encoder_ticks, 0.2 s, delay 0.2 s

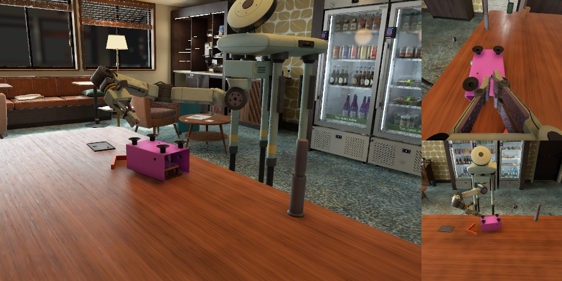R joints 49 89 -74 72 -44 92 -72, 780 35 190, -18 78 -60, 98 22 0, 5. Torso joints 583. Base. Camera 1324 1181 419, -61 -76 -24, -78 62 2
2610,3063,1210,2864,1552,3097,1224,5,583,0,0,2048

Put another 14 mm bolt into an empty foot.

2545,3222,1148,2885,1425,3117,1298,0,583,0,0,2048
